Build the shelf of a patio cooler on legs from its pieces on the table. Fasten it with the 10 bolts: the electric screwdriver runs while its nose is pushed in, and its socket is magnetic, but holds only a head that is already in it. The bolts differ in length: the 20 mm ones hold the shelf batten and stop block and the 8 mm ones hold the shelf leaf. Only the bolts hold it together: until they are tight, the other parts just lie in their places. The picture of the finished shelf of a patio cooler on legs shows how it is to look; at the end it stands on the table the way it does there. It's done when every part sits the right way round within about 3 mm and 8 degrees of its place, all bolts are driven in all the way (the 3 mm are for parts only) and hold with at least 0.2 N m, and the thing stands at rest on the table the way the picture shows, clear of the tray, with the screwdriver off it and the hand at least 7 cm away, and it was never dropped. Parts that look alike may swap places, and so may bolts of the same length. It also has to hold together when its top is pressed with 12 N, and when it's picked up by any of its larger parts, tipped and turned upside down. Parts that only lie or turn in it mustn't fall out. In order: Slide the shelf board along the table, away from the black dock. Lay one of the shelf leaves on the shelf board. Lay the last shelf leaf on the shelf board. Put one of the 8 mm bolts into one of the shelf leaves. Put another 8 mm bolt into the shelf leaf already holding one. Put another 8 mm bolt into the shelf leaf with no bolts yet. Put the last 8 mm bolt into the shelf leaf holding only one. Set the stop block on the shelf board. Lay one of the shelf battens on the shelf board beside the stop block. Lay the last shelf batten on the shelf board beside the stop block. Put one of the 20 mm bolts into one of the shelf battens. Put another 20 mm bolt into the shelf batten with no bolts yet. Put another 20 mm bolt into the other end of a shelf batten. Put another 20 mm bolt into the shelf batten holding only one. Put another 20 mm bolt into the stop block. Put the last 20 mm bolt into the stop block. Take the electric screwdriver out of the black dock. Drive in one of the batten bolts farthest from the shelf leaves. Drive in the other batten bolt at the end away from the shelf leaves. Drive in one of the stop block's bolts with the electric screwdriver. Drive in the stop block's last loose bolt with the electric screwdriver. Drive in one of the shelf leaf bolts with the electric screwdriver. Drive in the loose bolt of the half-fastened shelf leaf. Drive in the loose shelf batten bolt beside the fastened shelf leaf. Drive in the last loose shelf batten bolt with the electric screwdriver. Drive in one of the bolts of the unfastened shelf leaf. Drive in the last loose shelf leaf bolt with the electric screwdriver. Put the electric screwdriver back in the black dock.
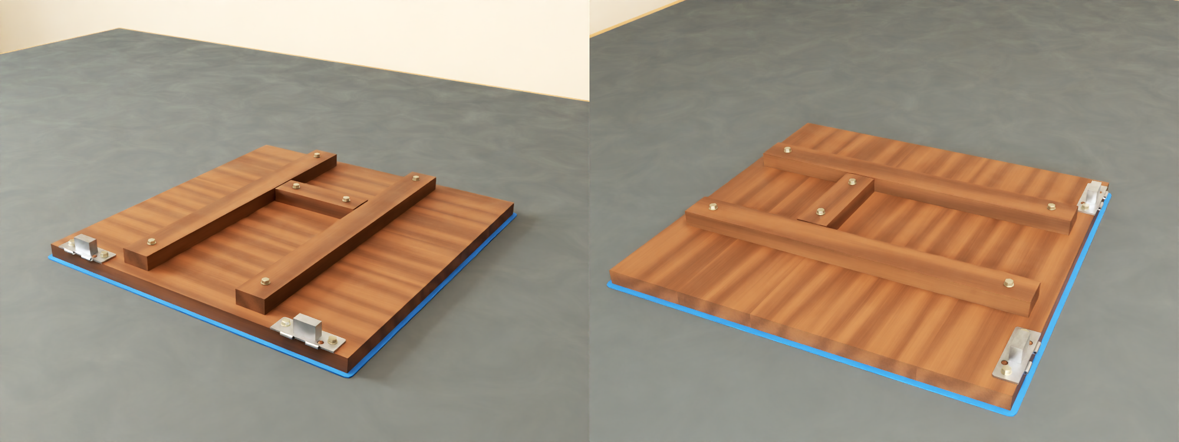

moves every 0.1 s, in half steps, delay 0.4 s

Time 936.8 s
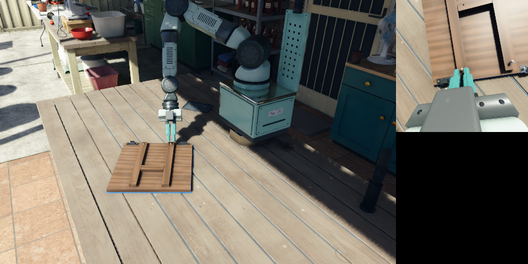C530 R468675534503588452400503500011e476552600

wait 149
R500486502
R498470504500500500513
R488464520500504500500
R477468539502508500500
R463480563504516500500
R456490583508526500500
R458498601510538500500
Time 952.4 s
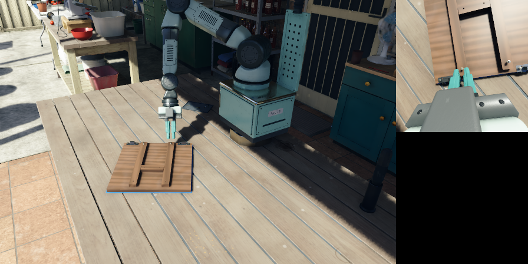C530 R468670536502588452400503501025e479548602

R464500605510546502500
R475502613510550504500
R485504610508552504500
R497506610506554506500
R509508610502554508500
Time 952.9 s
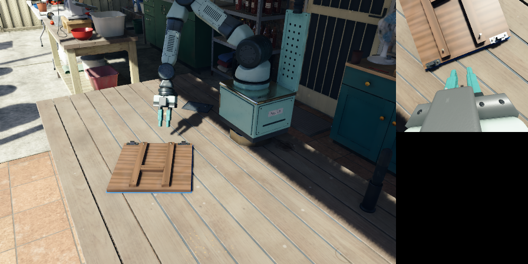C530 R458668558490591459404501528024e488542611

R517506610500550508500
R525504613498552510500
R529504609496552512500
R535506607496550512500e600528584
R538506603492548514500
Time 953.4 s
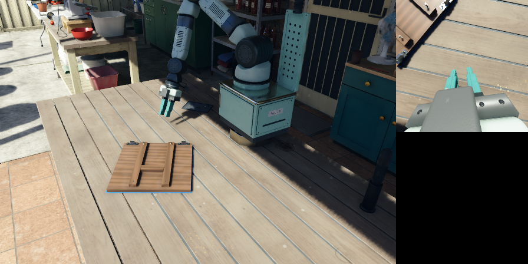C530 R458669584470591471424496565024e497540621

R544506601490550516500
R548506597488546516500
R554508595488542516500
R556512593488534514500
R552516585492526512500
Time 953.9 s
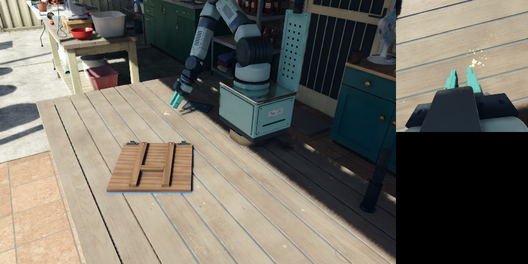C530 R466670612450585485462494592024e522546643

R542522565494516508500
R527528539498508504500
R514528520
R504522506
R500512500500500500500
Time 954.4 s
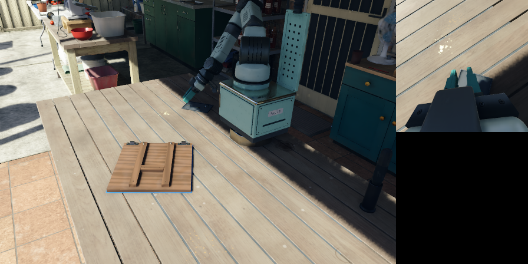C530 R480673636437577496493499600024e558559654

R498506500
R500504502
R500502500
hold
hold
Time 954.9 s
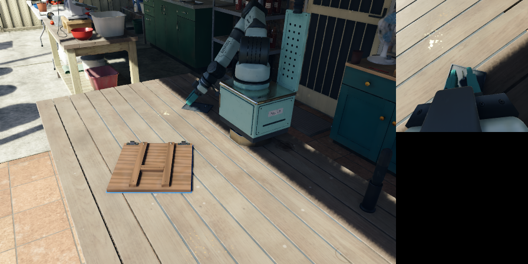C530 R483678639436577497495500600024e565567656

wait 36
R500500500500500500489
hold
R500502500
R502504498
R502506498
R500508498
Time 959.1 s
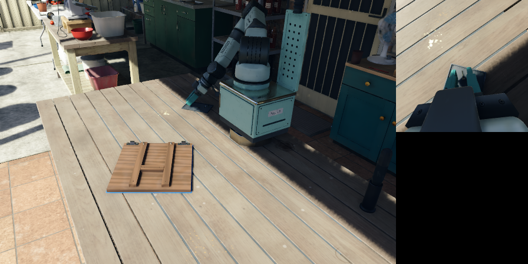C530 R483679639436577497495500600018e565567656

R500508500
R500506500
hold
R500502500
R500500500500500500487
